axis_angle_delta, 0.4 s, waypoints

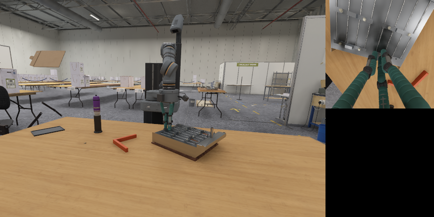R 524 191 836, -1 2 -100, 87 49 0, 13. Base. Camera 1297 303 1086, -97 -18 -19, -19 98 2

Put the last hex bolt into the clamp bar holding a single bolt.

position: 0.0 0.0 0.5; gripper: 3.4
base: 0.0 0.0 0.0
